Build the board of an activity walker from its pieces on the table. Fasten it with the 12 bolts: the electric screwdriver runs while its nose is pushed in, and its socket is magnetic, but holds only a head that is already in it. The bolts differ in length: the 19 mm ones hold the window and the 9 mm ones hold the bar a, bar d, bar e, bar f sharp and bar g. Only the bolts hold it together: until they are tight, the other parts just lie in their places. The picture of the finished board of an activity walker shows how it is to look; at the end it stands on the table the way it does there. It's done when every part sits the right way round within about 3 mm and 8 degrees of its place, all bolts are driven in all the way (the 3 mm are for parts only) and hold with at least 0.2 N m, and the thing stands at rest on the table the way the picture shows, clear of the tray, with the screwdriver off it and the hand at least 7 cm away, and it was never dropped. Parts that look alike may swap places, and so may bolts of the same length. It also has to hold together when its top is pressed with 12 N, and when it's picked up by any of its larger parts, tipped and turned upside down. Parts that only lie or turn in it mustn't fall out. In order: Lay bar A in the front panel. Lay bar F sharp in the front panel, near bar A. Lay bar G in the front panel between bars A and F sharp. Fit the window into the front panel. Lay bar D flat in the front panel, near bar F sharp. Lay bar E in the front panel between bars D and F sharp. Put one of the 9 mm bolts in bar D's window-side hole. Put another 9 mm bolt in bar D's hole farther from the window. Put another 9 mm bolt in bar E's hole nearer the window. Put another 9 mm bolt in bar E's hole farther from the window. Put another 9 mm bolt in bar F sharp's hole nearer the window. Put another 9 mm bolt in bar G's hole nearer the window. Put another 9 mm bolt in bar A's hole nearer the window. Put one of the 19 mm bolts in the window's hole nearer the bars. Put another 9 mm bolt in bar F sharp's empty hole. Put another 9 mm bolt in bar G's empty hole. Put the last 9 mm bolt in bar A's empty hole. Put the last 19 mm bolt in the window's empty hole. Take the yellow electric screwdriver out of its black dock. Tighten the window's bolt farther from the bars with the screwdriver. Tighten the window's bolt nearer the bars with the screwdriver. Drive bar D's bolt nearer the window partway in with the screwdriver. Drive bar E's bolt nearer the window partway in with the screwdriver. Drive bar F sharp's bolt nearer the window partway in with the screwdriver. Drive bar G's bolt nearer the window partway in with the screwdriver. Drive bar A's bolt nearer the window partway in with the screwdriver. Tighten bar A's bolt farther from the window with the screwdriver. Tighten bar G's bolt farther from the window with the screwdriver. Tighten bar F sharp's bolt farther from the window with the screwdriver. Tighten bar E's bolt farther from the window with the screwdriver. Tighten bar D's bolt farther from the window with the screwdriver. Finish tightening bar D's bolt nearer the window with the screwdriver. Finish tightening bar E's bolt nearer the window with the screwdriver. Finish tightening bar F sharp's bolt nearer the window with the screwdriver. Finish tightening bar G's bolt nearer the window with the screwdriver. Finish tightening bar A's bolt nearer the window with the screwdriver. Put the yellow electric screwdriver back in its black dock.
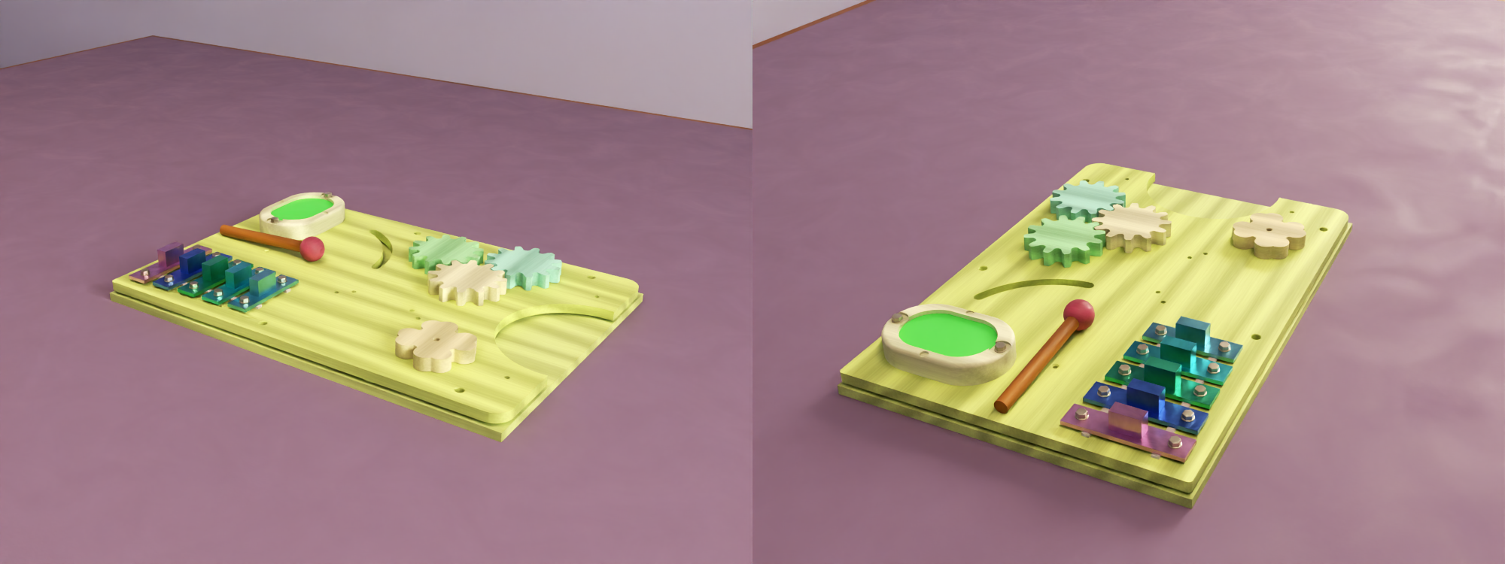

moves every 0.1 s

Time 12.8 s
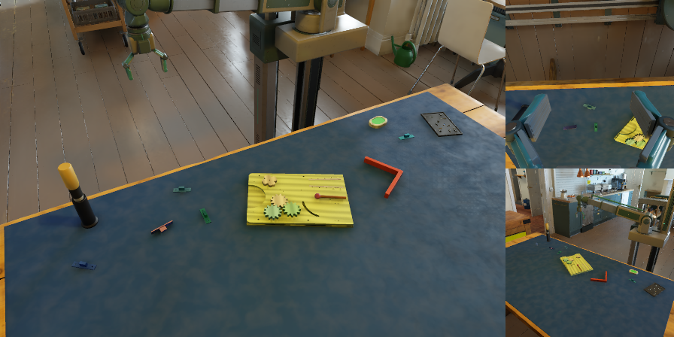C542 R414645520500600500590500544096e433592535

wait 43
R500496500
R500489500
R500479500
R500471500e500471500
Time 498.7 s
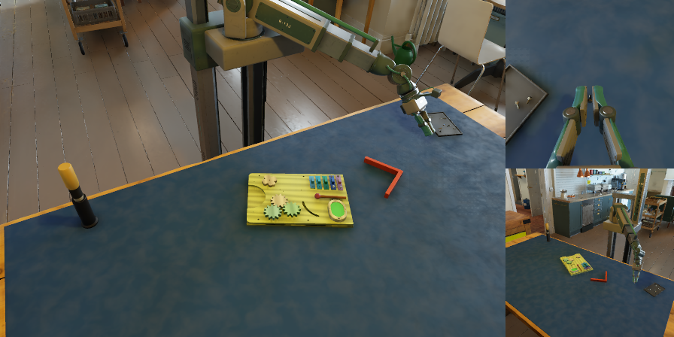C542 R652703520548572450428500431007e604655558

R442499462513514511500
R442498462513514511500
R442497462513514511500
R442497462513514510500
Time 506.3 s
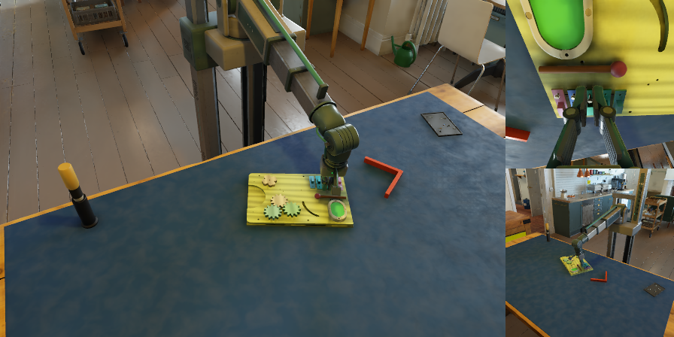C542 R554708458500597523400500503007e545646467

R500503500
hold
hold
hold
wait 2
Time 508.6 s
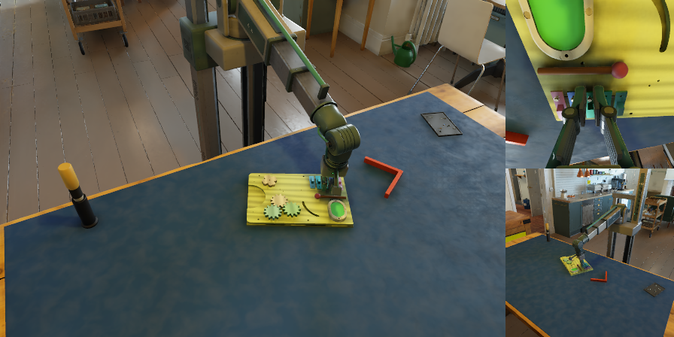C542 R555708458499598522400498503008e546647468

hold
hold
hold
hold
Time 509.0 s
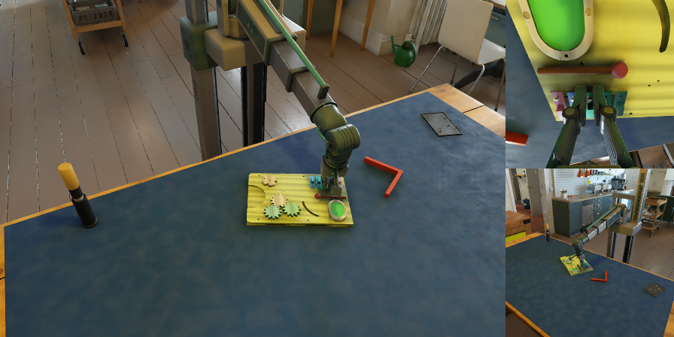C542 R555708458499598522400498503008e546647468

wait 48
R500499500
R500497500
R501493500
R502488501
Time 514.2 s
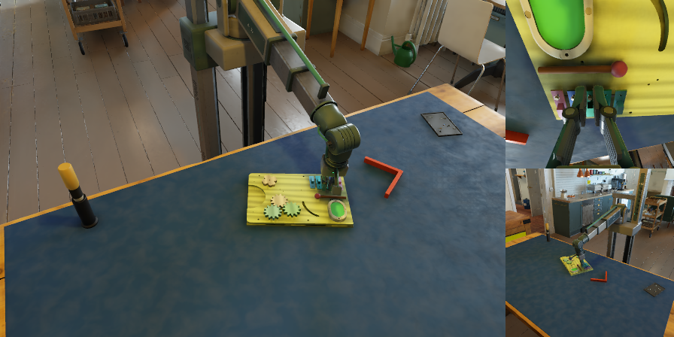C542 R555708458499598522400498503008e546646468

R506485504498498500500
R513483509496496500500
R524486516493494500505
R537490523490492500500
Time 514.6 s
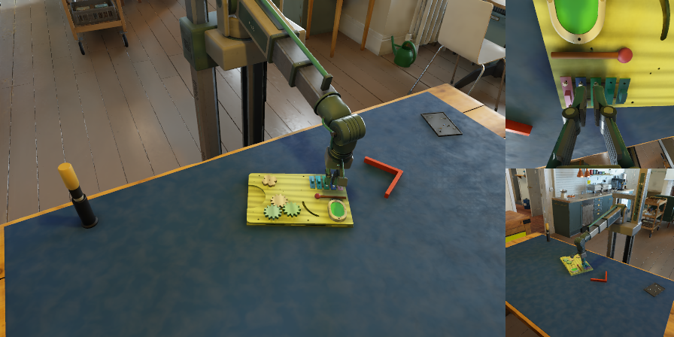C542 R558702460498598518400498500008e549641472

R547494529487490499503
R553498534485488498500
R556499536485487497500
R556500536485486497500
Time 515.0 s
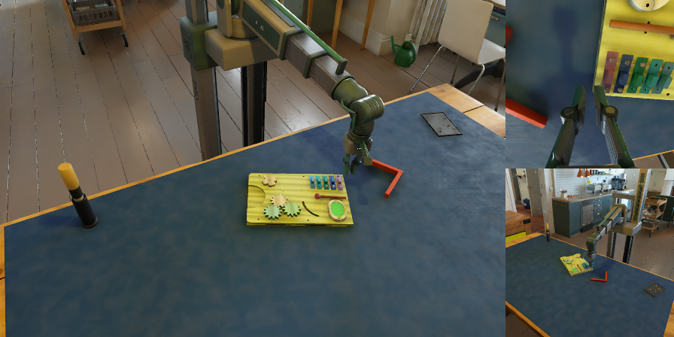C542 R575701471498600502401498487011e563639490

R556500536485486496500
R556501536484486496500
R555502536485487495503
R556503536485487494500
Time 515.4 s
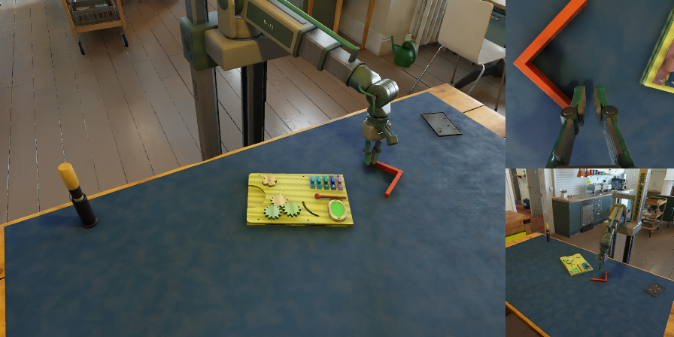C542 R595701483503599483404498471011e576640510

R556503535486487493504
R556503535485487493500
R555502535486487493500
R555503536486486492500
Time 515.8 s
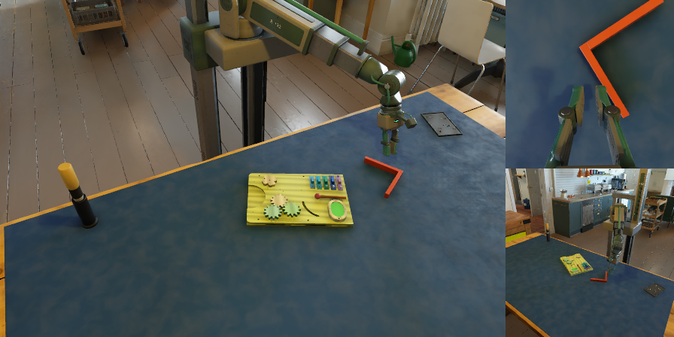C542 R614702495513594468410498457015e587643527

R555502537487486491500
R555502538487486491505
R555501538487487490503
R555501539487487490500
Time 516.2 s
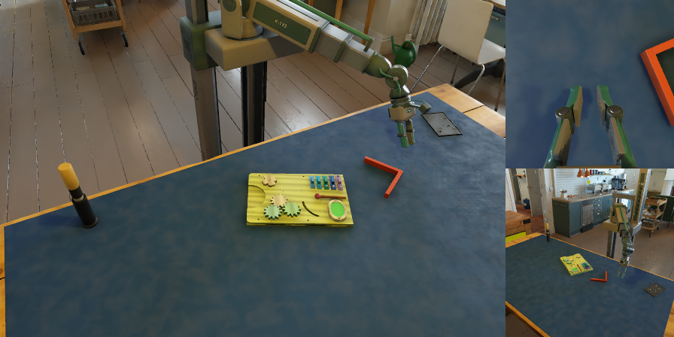C542 R633703507528586456417498444020e596647543

R556501538488487489500
R556501537488486489500
R557501537489486489500
R557501538489486488500
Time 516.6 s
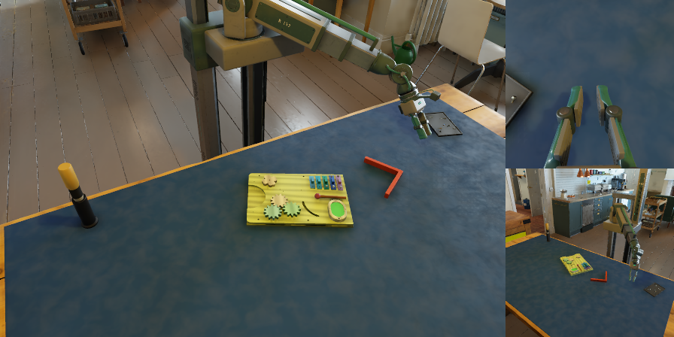C542 R652703520545574450427499432018e604653556

R557501539490487488503
R556501539490487487500
R555501537491487487500
R553502535491487487500
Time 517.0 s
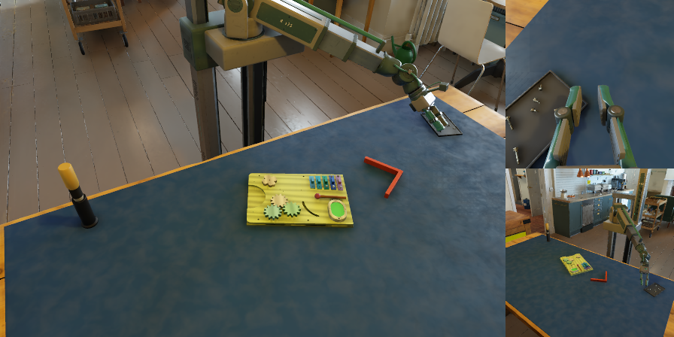C542 R671704532562560450438499421021e613660567

R547504530493489489500
R538508524494491491500
R528512518496493493500
R517514511498496496504
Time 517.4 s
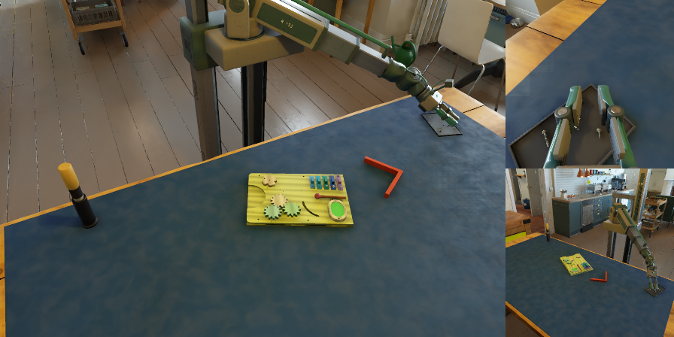C542 R685706541574549454447499415021e621668572

R508513506499498498500
R503510502500499499500
R500506500
hold
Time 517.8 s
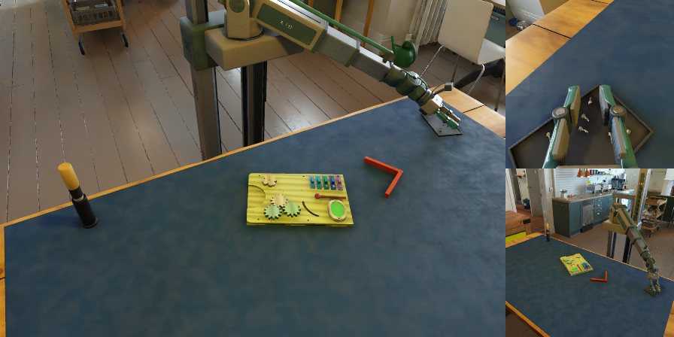C542 R688710543576547455449500414025e622673573

R500501500500500500497
hold
hold
hold
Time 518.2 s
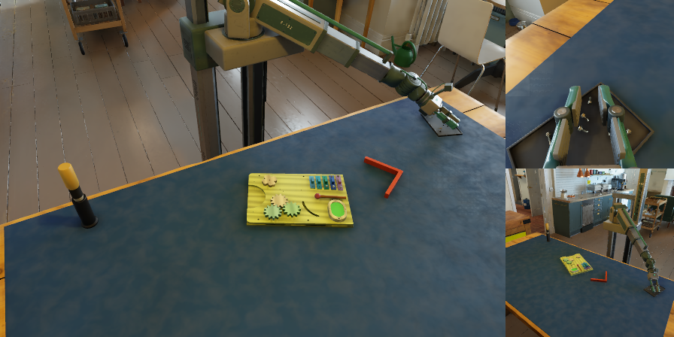C542 R688710543576547455449500414022e622673573

hold
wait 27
R500500500500500500494
hold
R500500500500500500488
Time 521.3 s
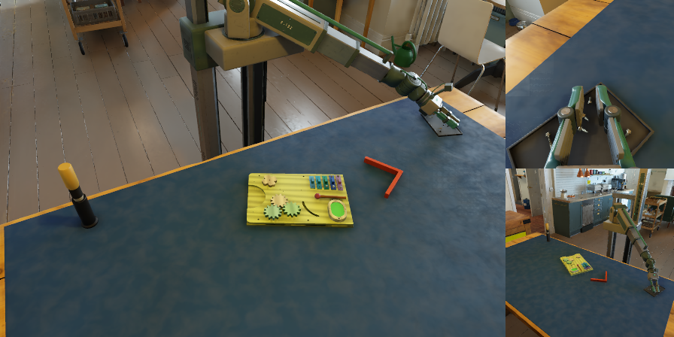C542 R688710543576547455449500414014e622673573

R499500500500501500500
hold
hold
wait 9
R501501500
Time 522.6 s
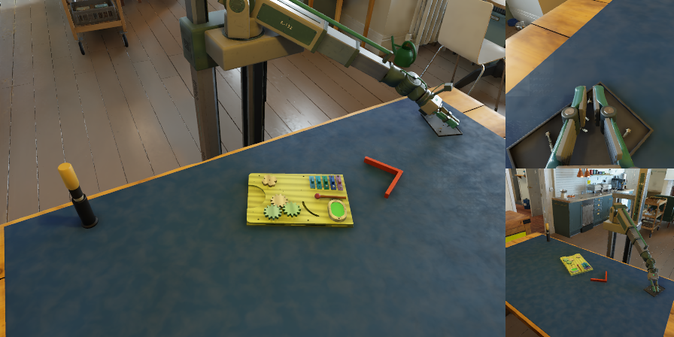C542 R687710543576547454448500414009e622673573

R501502500499500500500
R501504499
R500504499
R500504499
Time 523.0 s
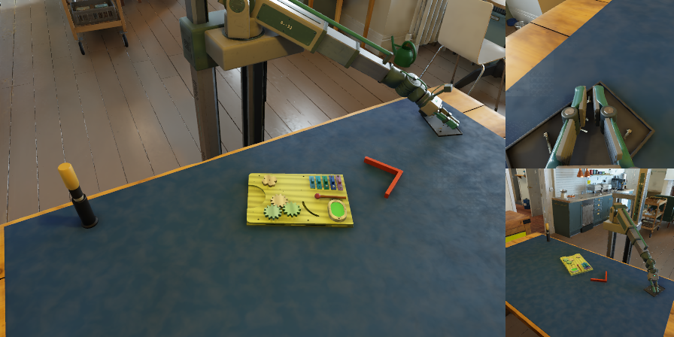C542 R688711543576546454448499414009e623674573

R501504500499500500500
R501505500
R501505500499500500503
R500503500500500500503
